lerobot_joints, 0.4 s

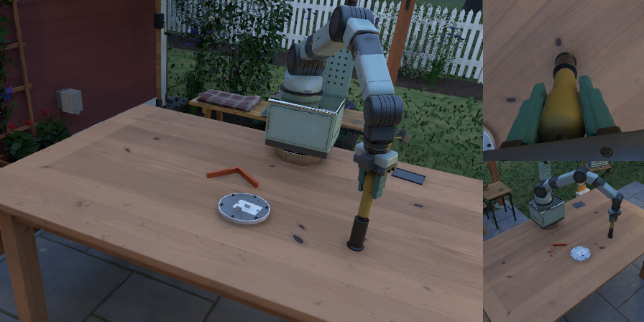R joints -32 56 -3 68 11 60 55, 501 302 183, -12 7 -99, 50 86 0, 35. Camera 1514 310 696, -84 -31 -44, -38 92 8
{"j1.pos": -32.5, "j2.pos": 56.2, "j3.pos": -2.9, "j4.pos": 67.7, "j5.pos": 10.9, "j6.pos": 60.3, "j7.pos": 55.3, "grip.pos": 37}

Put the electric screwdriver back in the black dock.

{"j1.pos": -32.5, "j2.pos": 56.2, "j3.pos": -2.9, "j4.pos": 67.9, "j5.pos": 10.9, "j6.pos": 60.1, "j7.pos": 55.3, "grip.pos": 0}
